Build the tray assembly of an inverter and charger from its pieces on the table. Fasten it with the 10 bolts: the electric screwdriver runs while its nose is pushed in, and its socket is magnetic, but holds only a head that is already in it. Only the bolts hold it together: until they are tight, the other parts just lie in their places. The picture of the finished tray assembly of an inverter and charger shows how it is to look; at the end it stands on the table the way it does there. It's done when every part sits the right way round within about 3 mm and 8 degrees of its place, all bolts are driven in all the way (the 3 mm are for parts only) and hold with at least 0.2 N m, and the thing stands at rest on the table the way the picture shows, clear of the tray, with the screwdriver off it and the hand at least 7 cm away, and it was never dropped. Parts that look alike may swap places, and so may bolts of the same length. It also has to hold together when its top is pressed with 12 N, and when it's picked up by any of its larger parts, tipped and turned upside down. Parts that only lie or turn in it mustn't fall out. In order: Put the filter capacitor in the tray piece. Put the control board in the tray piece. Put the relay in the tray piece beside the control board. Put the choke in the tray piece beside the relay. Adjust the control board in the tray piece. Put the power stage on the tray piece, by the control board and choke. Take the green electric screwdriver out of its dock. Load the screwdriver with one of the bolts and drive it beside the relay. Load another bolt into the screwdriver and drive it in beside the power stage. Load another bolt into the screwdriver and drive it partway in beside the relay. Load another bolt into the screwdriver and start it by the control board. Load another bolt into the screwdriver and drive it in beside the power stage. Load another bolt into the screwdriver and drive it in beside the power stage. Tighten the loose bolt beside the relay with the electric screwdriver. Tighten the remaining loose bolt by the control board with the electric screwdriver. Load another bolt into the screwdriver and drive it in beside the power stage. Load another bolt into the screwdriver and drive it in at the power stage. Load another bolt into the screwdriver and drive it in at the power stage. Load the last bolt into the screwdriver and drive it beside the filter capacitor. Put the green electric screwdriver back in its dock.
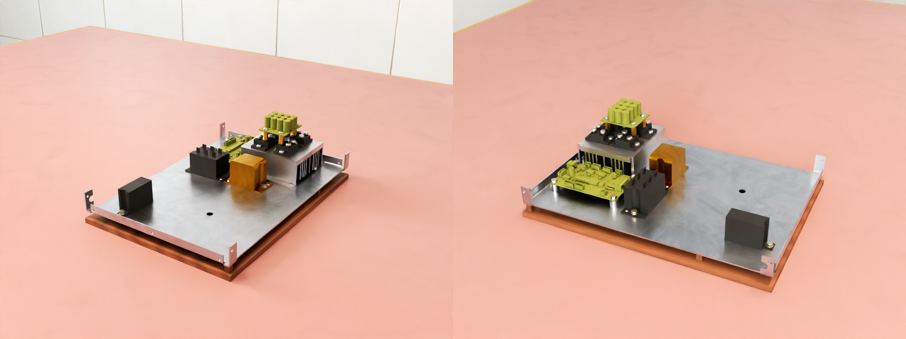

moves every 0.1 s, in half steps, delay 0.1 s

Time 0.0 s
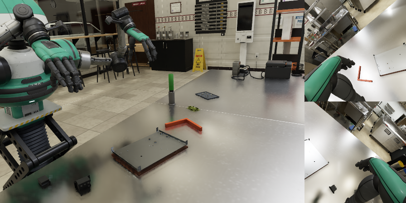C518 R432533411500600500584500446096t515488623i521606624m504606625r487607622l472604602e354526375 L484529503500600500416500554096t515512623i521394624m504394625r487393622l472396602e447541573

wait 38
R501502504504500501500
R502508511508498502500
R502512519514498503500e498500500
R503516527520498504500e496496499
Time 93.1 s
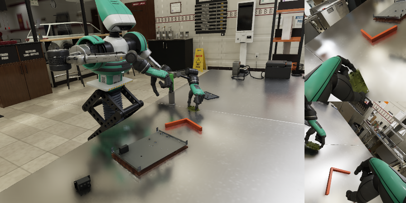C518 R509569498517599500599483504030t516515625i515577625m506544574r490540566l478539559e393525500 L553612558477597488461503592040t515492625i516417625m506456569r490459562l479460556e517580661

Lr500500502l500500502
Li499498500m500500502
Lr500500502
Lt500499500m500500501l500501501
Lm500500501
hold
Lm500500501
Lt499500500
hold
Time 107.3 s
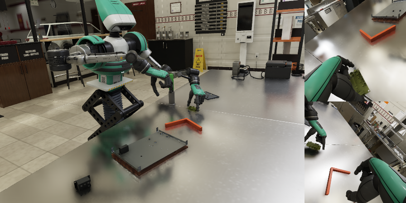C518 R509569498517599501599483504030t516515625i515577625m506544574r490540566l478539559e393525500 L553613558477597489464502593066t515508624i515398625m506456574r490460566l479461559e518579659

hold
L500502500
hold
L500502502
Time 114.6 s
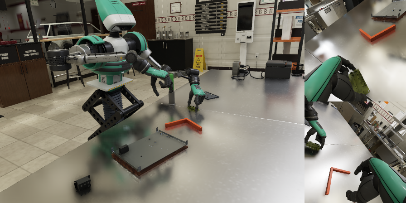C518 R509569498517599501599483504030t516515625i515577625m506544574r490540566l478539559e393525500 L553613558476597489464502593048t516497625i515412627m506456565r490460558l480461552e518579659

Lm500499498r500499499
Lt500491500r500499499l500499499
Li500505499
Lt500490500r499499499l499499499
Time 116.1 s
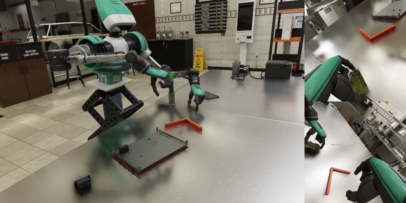C518 R509569498517599501599483504030t516515625i515577625m506544574r490540566l478539559e393525500 L553613558476597489464502593047t516496625i515413626m506455563r490457556l478458551e518579659

L500490500
L500478502i501510500
L500468502t501489500
L500462500
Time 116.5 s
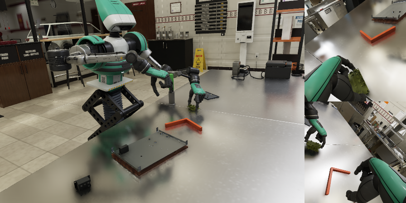C518 R509569498517599501599483504030t516515625i515577625m506544574r490540566l478539559e393525500 L553608558477597489464502593047t515495625i515413626m506455563r490457556l478458551e518578660

L500464500
L502472500
L502484500
L500492502
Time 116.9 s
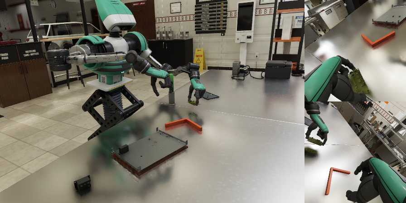C518 R509569498517599501599483504030t516515625i515577625m506544574r490540566l478539559e393525500 L554603558477597489464502593047t515495625i515413626m506455563r490457556l478458551e520577659

hold
hold
Lt501489500
Li500510500
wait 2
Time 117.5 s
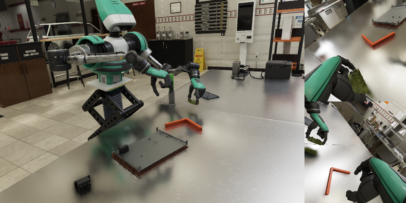C518 R509569498517599501599483504030t516515625i515577625m506544574r490540566l478539559e393525500 L553603558477597489464502593046t516495625i515413626m506455563r490457556l478458551e520577659

hold
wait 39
L500490500
L498476502
L498452500
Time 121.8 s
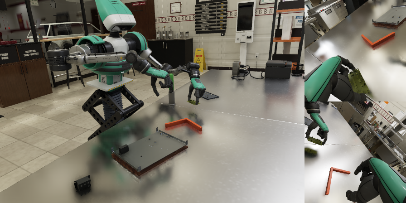C518 R509569498517599501599483504030t516515625i515577625m506544574r490540566l478539559e393525500 L553602558476597489464502593046t516495625i515413626m506455563r490457556l478458551e520576659

L498432500
L500420498
L500422500
L500436500
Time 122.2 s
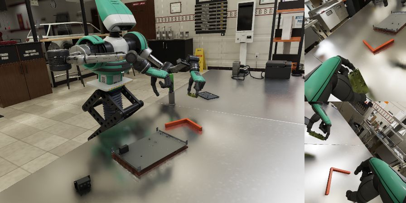C518 R509569498517599501599483504030t516515625i515577625m506544574r490540566l478539559e393525500 L553586558477597489464502593046t516495625i515413626m506455563r490457556l478458551e524572657

L500458500
L500480500
hold
L500498500
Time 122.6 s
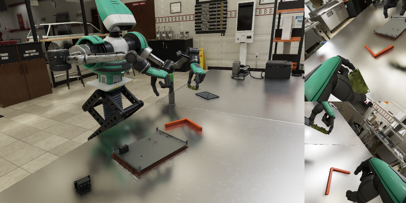C518 R509569498517599501599483504030t516515625i515577625m506544574r490540566l478539559e393525500 L553581558476597489464502593046t516495625i515413626m506455563r490457556l478458551e525570656

hold
hold
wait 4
B496495500
B491487500
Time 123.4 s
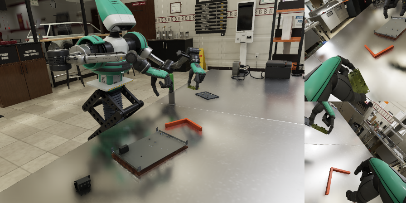C518 R508569498516599500599484504030t516515625i515577625m506544574r490540566l478539559e392525499 L552581558476596489464502593046t516495625i515413626m506455563r490457556l478458551e525570656

B485479500
B480472500
L494498499500500498500 B475466500
L496498499 B472462500
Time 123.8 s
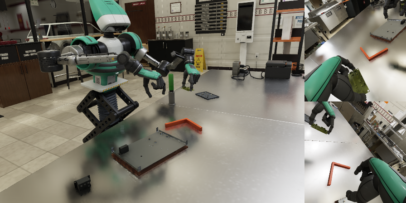C518 R493569492516599500599484504030t516515625i515577625m506544574r490540566l478539559e380525494 L538581552477597489464502593046t516495625i515413626m506455563r490457556l478458551e512570651

B471460500
B471460500
B473462500
B476466500
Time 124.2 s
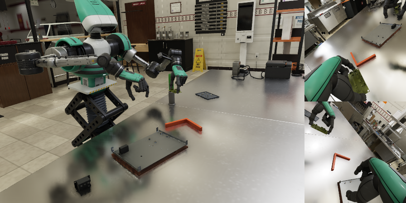C518 R474569484517599501599483504030t516515625i515577625m506544574r490540566l478539559e361525487 L519581544477597489464502593046t516495625i515413626m506455563r490457556l478458551e493570643

B480472500
B484479500
B490487500
B497494500
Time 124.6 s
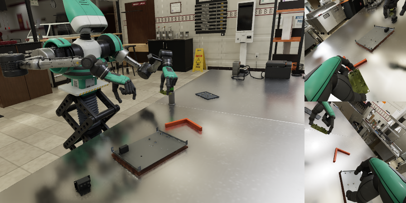C518 R465569481517599501598483504030t516515625i515577625m506544574r490540566l478539559e350525483 L509580541477597489464502593046t516495625i515413626m506455563r490457556l478458551e483570639

B500494500
B500488500
B500480501
B501473500
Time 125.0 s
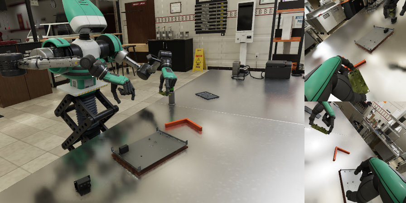C518 R464569478516599500599484504030t516515625i515577625m506544574r490540566l478539559e348525479 L508581538477597488464502593046t516495625i515413626m506455563r490457556l478458551e480570635

B500466500
B500460500
B500454501
B501448501
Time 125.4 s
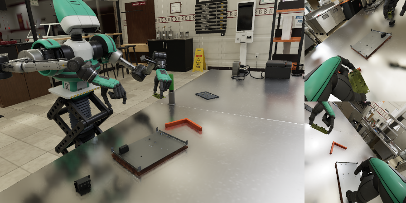C518 R454569462516599500599484504030t516515625i515577625m506544574r490540566l478539559e339525465 L498581522477597489464502593046t516495625i515413626m506455563r490457556l478458551e471570622

B501444501
B500441500
B500438500
B500436501
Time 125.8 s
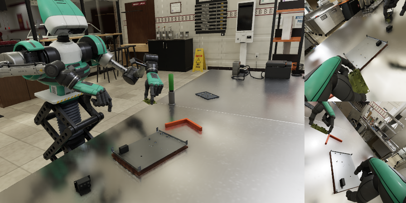C518 R442569443516599501599484504030t516515625i515577625m506544574r490540566l478539559e326525445 L486581503477597489464502593046t516495625i515413626m506455563r490457556l478458551e458570601

B501435501
Lt501490500 B500435501
B500436501
B500438501
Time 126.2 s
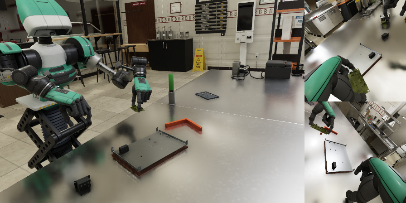C518 R428569420517599501599483505030t516515625i515577625m506544574r490540566l478539559e312525422 L472581481477597489463502593047t516495625i515413626m506455563r490457556l478458551e444570579

B501441500
B500445500
B500450500
Lt500490500 B500455501
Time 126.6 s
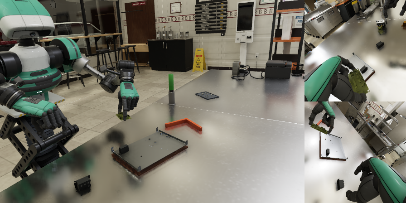C518 R414569398517599501598483505030t516515625i515577625m506544574r490540566l478539559e300525402 L458581459477597489463502593047t516495625i515413626m506455563r490457556l478458551e431570559

B501461501
B500467500
B500474500
B500482500
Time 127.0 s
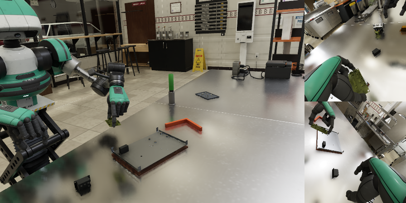C518 R408569388517599501598483505030t516515625i515577625m506544574r490540566l478539559e293525390 L452581448477597489463502593047t516495625i515413626m506455563r490457556l478458551e424570547

B500490500
L503500505
hold
hold
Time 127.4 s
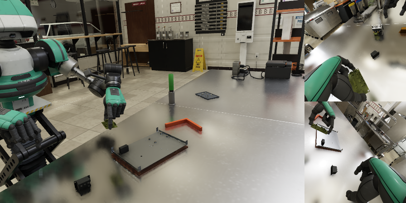C518 R407569387517599501598483505030t516515625i515577625m506544574r490540566l478539559e291525388 L451581447477597489463502593047t516495625i515413626m506455563r490457556l478458551e422570545

hold
hold
Lt499490500
hold
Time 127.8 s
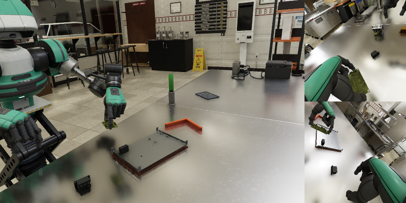C518 R407569387517599501599483505030t516515625i515577625m506544574r490540566l478539559e291525388 L451581447477597489463502593047t515495625i515413626m506455563r490457556l478458551e422570545

hold
hold
Lt501490500
hold
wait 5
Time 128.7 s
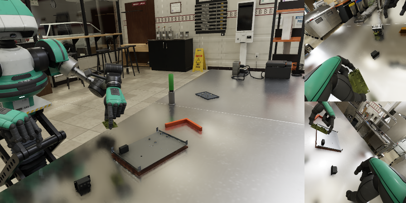C518 R407569387517599501599483505030t516515625i515577625m506544574r490540566l478539559e291525388 L451581447477597489463502593047t516495625i515413626m506455563r490457556l478458551e422570545

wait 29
Lt501490500
hold
hold
hold
hold
hold
hold
hold
hold
hold
hold
hold
hold
hold
hold
hold
hold
hold
hold
hold
hold
hold
hold
L500498500
L500494500
L502488500500496500500
L505480503502488498500
L513476507505476497500t500490500
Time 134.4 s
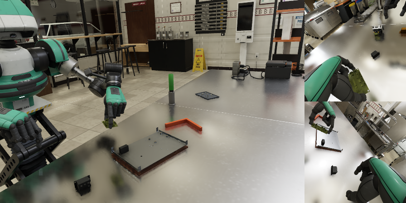C518 R407569387517599501599483505030t516515625i515577625m506544574r490540566l478539559e291525388 L452579448478597488460502592047t516495625i515413626m506455563r490457556l478458551e423569545

L526476511507462497500
L537482518507450495500
L549490522507440495500
L558498524507434495500
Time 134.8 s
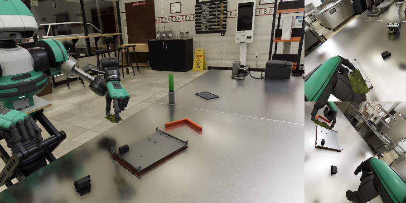C518 R407569387517599501599483505030t516515625i515577625m506544574r490540566l478539559e291525388 L459575451484598487431499573047t516495625i515413626m506455563r490457556l478458551e424568546

L564504525507434495500
L566508526505434495500
L568514526503434495500
L570520526501432496500
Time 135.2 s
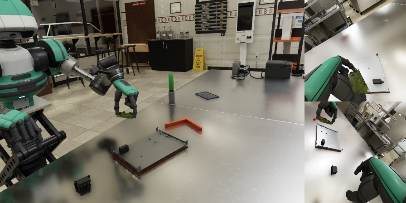C518 R407569387517599501599483505030t516515625i515577625m506544574r490540566l478539559e291525388 L472576456493599485408499539047t516495625i515413626m506455563r490457556l478458551e424567544

L568526526501432496500
L566532526499432496500
L564540525496434497500
L558548524496438497500
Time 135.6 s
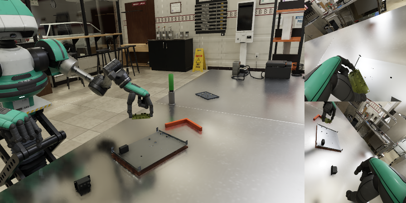C518 R407569387517599501599483505030t516515625i515577625m506544574r490540566l478539559e291525388 L486582461503598483400501491047t516495625i515413626m506455563r490457556l478458551e424566538

L549554522496444497500
L539556518495452497500
L528554514495462497500e494498478
L518550510496470499500
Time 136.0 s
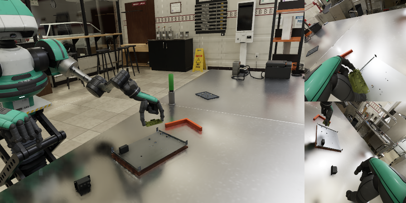C518 R407569387517599501599483505030t516515625i515577625m506544574r490540566l478539559e291525388 L497594466511598482412501452047t516495625i515413626m506455563r490457556l478458551e422566532

L513544507498478500500
L507540504498484500500
L506530501498490500500
L504518503498494500500
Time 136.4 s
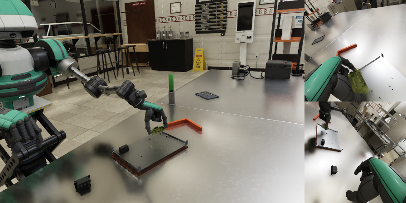C518 R407569387517599501599483505030t516515625i515577625m506544574r490540566l478539559e291524388 L499603467514597482419500441047t516495625i515413626m506455563r490457556l478458551e421566529

L500508500
hold
hold
hold
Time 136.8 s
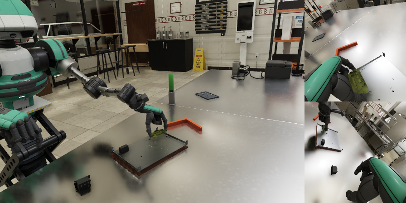C518 R407569387517599501599483505030t516515625i515577625m506544574r490540566l478539559e291524388 L499604467514597481420500440047t516496625i515413626m506455563r490457556l478458551e420567529

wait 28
Li501510500
hold
hold
hold
hold
hold
hold
hold
hold
hold
hold
hold
hold
hold
hold
hold
hold
hold
hold
hold
hold
hold
hold
hold
L500500500502500500500
L502502500504500501500
L502504498504502501500
L502508498506502501500
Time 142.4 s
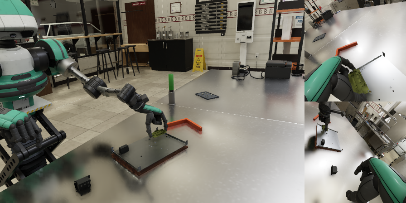C518 R407569387517599501599483505030t516515625i515577625m506544574r490540566l478539559e291524388 L499604467514598483420501441047t516496625i515413626m506455563r490457556l478458551e420566528

L502512500
L502510500502500500500
L500506500
hold
